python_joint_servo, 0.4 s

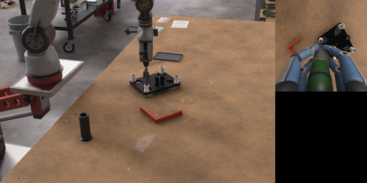R joints -14 19 116 0 45 -90, 751 112 195, 0 0 -100, -23 97 0, 6, tips 20 -12 145, 18 11 146, -18 4 145, -18 -7 145. Torso joints 380. Base. Camera 1272 -1524 928, -29 84 -46, 95 31 -4
arm.servo_j([-0.236, 0.339, 2.027, 0.006, 0.779, -1.569])
arm.gripper.move(0.006)
arm.move_thumb(0.020, -0.012, 0.145)
arm.move_index(0.018, 0.011, 0.146)
arm.move_middle(-0.018, 0.004, 0.145)
arm.move_ring(-0.018, -0.007, 0.145)
torso.move(0.380)
base.move(0.000, 0.000, 0.000)

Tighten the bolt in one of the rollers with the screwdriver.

arm.servo_j([-0.237, 0.344, 2.028, 0.004, 0.777, -1.566])
arm.gripper.move(0.000)
arm.move_thumb(0.019, 0.011, 0.132)
arm.move_index(0.018, -0.023, 0.124)
arm.move_middle(-0.018, -0.028, 0.122)
arm.move_ring(-0.018, 0.025, 0.124)
